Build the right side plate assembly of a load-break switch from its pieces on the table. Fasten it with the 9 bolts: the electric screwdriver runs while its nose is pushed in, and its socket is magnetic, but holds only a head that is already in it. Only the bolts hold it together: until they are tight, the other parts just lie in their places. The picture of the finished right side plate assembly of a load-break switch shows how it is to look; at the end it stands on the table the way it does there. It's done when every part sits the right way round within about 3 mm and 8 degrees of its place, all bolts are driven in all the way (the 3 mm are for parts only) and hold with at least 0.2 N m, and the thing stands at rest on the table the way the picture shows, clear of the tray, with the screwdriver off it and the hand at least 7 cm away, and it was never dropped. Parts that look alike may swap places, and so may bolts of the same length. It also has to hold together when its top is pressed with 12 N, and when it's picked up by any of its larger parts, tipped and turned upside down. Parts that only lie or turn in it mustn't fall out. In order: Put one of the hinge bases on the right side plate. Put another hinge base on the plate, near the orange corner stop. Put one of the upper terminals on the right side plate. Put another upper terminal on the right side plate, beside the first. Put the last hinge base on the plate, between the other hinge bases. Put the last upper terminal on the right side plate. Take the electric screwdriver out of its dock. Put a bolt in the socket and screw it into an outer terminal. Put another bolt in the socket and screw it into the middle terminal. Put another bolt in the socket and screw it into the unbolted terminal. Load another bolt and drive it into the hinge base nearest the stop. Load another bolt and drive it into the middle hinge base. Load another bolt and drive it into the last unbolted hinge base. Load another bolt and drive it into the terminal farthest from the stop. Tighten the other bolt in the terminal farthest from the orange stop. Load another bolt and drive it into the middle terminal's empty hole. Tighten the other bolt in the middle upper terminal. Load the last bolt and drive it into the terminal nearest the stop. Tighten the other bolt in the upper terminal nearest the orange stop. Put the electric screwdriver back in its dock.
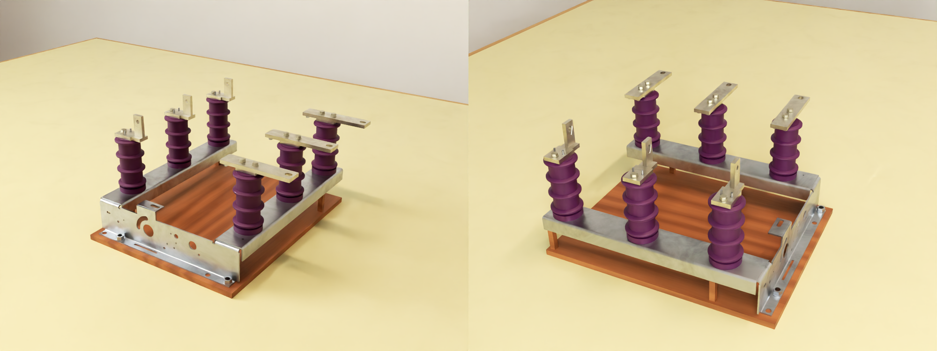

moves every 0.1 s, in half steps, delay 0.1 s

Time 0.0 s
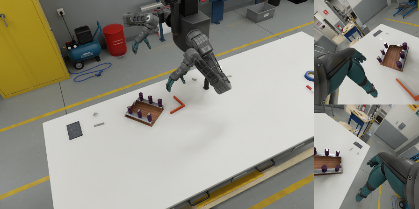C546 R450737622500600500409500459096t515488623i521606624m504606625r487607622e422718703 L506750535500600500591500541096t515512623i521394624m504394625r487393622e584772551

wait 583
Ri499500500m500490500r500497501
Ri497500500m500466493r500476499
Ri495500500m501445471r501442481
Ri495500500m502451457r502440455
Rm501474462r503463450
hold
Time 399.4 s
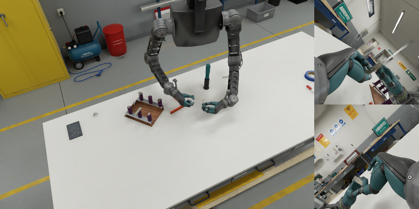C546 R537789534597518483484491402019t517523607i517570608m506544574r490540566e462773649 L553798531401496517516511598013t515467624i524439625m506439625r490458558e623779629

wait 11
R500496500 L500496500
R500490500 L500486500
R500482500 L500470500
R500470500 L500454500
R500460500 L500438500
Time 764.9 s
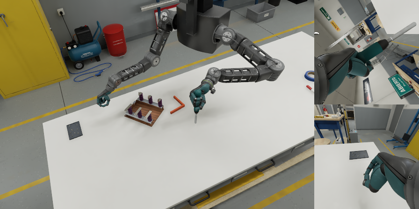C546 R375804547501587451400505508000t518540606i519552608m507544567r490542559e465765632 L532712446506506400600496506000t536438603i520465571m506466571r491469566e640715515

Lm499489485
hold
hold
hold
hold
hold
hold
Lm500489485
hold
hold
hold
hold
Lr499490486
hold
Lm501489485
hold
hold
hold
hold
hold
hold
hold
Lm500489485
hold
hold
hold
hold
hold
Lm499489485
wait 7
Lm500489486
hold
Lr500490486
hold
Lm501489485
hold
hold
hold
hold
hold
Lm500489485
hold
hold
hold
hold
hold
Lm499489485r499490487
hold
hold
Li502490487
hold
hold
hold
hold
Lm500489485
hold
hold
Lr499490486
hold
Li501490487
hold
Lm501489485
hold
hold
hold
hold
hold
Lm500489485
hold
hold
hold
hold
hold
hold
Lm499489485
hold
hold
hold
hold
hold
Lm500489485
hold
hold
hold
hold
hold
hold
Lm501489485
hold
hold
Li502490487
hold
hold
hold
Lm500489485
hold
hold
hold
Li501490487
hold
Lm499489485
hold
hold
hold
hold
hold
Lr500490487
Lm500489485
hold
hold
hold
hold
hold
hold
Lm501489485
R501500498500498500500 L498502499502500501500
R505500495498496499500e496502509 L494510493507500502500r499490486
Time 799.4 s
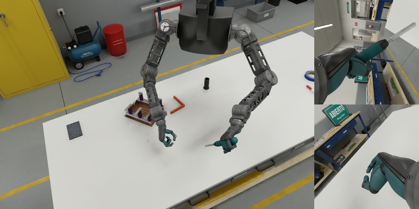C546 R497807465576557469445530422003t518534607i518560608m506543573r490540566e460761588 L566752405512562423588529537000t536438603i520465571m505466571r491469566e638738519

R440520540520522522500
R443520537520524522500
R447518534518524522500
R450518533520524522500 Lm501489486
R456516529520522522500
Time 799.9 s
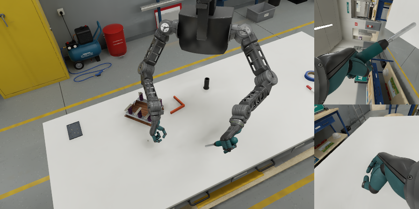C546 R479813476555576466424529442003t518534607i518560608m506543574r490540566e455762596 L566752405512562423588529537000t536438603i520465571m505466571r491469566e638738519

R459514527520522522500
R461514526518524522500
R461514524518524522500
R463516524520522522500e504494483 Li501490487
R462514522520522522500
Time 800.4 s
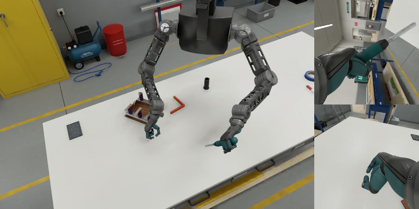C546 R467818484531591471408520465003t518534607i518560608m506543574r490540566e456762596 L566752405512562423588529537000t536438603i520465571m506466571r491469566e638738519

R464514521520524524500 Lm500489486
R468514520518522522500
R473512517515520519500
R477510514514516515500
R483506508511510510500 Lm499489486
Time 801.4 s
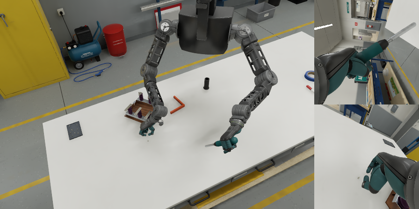C546 R454823492501599488400500493003t518534607i518560608m506543574r490540566e460761588 L566752405512562423588529537000t536438603i519465571m505466571r491469566e638738519

hold
Lm500489486
hold
hold
hold
hold
Lm501489486
hold
hold
hold
hold
Li502490486
hold
hold
Lm500489486
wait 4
Lm499489486
hold
hold
hold
Lr500490487
hold
Li501490487
hold
Rt500503500i500497500 Lm500489486
R501508489504500501500t500504500i501495500
R502518475510500500500t500504500
R501526463515500501500i501495500
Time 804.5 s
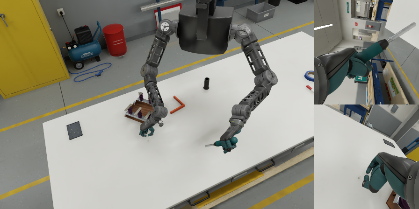C546 R454824491501600490400500493000t518537607i519557608m506543574r490540566e461761587 L565753405512562423588529537000t536438603i519465571m505466571r491469566e638738519

R501532461517500502500i500495500 Lr499490487
R500532475511500501500t500501500
R501528494t500503500 Lm501489486
R499520506t500504500
R499510511500500500500t500501499i501498499
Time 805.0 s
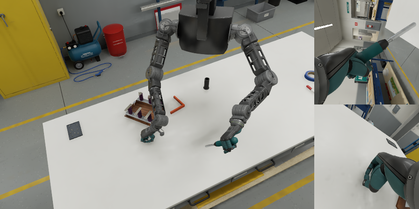C546 R454832485500600500400500493000t518540607i519552608m506543574r490540566e471757574 L566752405512562423588529537000t536438603i519465571m506466571r491469566e638738519

R499504511t501506496i502492496m500500498r500500498
R499500513t502512492i503487492m500500497r500500497
R499498515t502516489i502484488m500500497r500500497
R499496513t502516489m500500497r500500497
R499486511t503513491i502489491m500500499r500500499 Lm500489486
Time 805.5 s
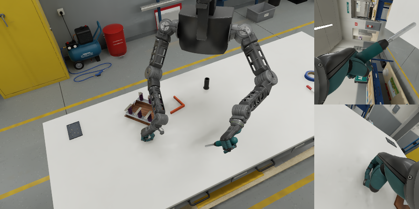C546 R454833489500600500400500493000t517541606i520551608m506543571r490540563e469759578 L566752405512562423588529537000t536438603i519465571m506466571r491469566e638738519

R497472513t502503496i501499496m500500501r500500502
R499460521t501495499i499508499m500500502r500500504e467502525
R497454528t501493500i499509500m500500503
R497460528t500493502i498508502
R499472521m500500502
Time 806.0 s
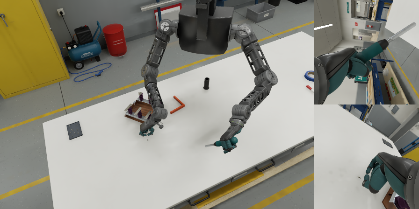C546 R453824494500600499400500493000t518536605i519558607m506543573r490540566e462760584 L565752405512562423588529537000t536438603i519465571m506466571r491469566e638738519

R500484510 Lm499489486
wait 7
Lm500489486
hold
R500498500
Li502490486
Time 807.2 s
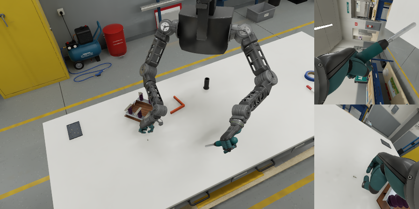C546 R453821496500600500400500493003t518534606i518560608m506543574r490540566e459760587 L566752405512562423588529537000t536438603i519465571m505466571r491469566e638738519

hold
Lm501489486
hold
hold
hold
hold
R500500498
hold
Lm500489486
hold
hold
hold
hold
Lm499489486
hold
hold
Lr499490488
hold
hold
hold
Lr499490487
Lm500489485
hold
hold
Li501490487
hold
hold
hold
Lm501489486
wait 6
Lm500489485
hold
hold
Lr499490486
hold
hold
hold
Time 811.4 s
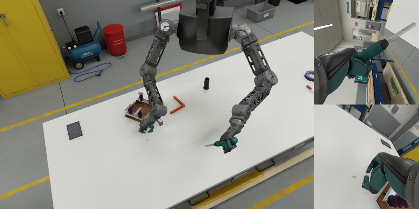C546 R453821496500600500400500493003t518534606i518560608m506543574r490540566e459760587 L566752405512562423588529537000t536438603i520465571m506466571r491469566e638738519

hold
Lm499489486
hold
hold
hold
hold
hold
Lm500489486
hold
Li502490486r500490487
hold
Lm501489486
hold
hold
hold
hold
hold
hold
Lm500489486r499490487
hold
hold
Lm499489486
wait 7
Lm500489486
hold
hold
hold
hold
hold
hold
Lm501489486
hold
R500502500 Li501490486
R500504498496504501500
R501510496490508500500 Lr499490487
R502516493485510499500
R502522491480514501500 Lm500489486
R501528489476516502500
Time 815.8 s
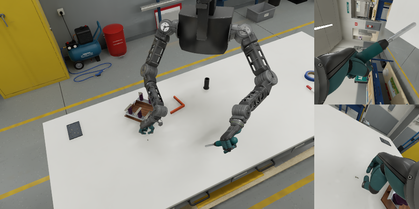C546 R453823495500600491400500499003t518534606i518560608m506543574r490540566e460761588 L566752405512562423588529537000t536438603i519465571m506466571r491469566e638738519

R501532489474518502500
R501532489474518502500
R501530489478516501500
R500526492484510500500 Li501490487
R501520496488506501500 Lm499489486
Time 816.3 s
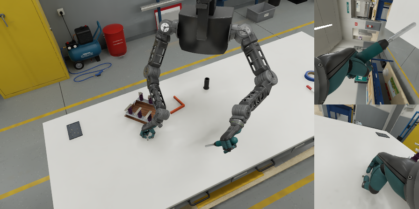C546 R453832491495595470401500515003t518534606i518560608m506543574r490540566e465765589 L566752405512562423588529537000t536438603i519465571m506466571r491469566e638738519

R500514498494504501500
R500508500
R500502498
hold
R500500500
hold
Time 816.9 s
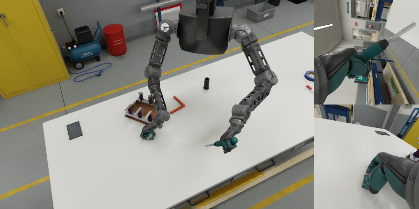C546 R453834491494594467401500517003t518534606i518560608m506543574r490540566e467766589 L566752405512562423588529537000t536438603i519465571m505466571r491469566e638738519

Li502490487m500489486
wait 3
Lm501489485
hold
hold
R500502500
hold
hold
Lm500489486
hold
Rt500502500i500497500
Rt500505500i501495500
R500502498i501495500
Ri501495500
Ri500495500
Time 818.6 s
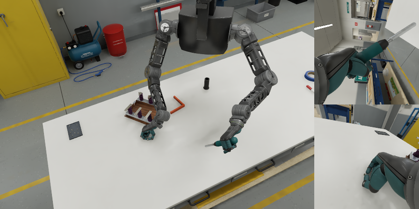C546 R453834491494594467401500517000t518538606i519556608m506543574r490540566e467766590 L565752405512562423588529537000t536438603i520465571m506466571r491469566e638738519

hold
R502500500t500498500 Lm499489486
Rt500502499i501496498m500500498r500500498
Rm500500497r500500497
Rm500500497
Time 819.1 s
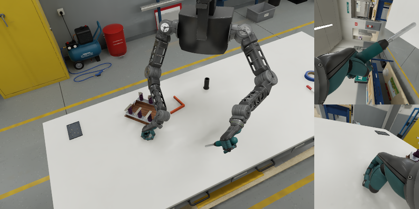C546 R453834491494594467401500517000t518538606i519552608m506543574r490540566e467766589 L566752405512562423588529537000t536438603i520465571m505466571r491469566e638738519

Rm500500497r500500497
Rm500500497r500500497 Li501490486
Rm500500497 Lm500489486
Rm500500497r500501498e566534519
Rm500501498
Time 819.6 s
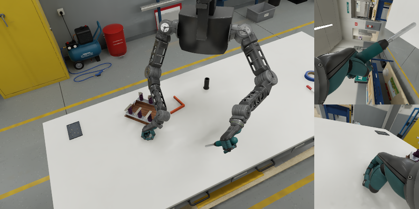C546 R454834491494594467401500517000t518538606i520551608m506543569r490540561e467766589 L566752405512562423588529537000t536438603i519465571m505466571r491469566e638738519

R504508507r500501499
Rt500502499
hold
hold
R502498500 Lm501489486
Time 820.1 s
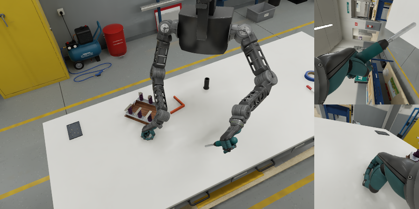C546 R453835491494594467401500517000t518539606i520551608m506544567r490541560e475770592 L565752405512562423588529537000t536438603i519465571m505466571r491469566e638738519

R500496500
R500494498
R500490498
R500484498 Li502490487
R500482500
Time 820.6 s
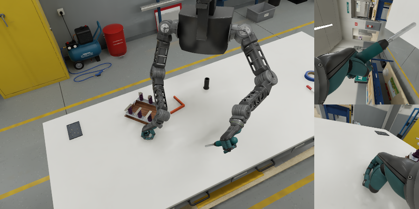C546 R453833491494594467401500517000t518539606i520551608m506544567r490541560e475770592 L566752405512562423588529537000t536438603i519465571m506466571r491469566e638738519

R500478500
R500476500 Lm500489486
R500482498
R500488498
hold
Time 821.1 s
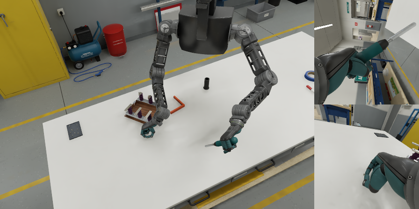C546 R453828491494594467401500517000t518539606i520551608m506544567r490541560e474770593 L566752405512562423588529537000t536438603i520465571m506466571r491469566e638738519

hold
hold
hold
Lm499489486
hold
hold
hold
hold
hold
Lm500489486
hold
hold
hold
hold
hold
Li501490486
hold
Lm501489486
hold
hold
hold
hold
Lm500489486
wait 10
Li502490487m499489486
hold
hold
hold
hold
Lm500489486
hold
hold
Lr500490486
hold
hold
hold
hold
Rt501503499
Lm501489486
Lr499490487
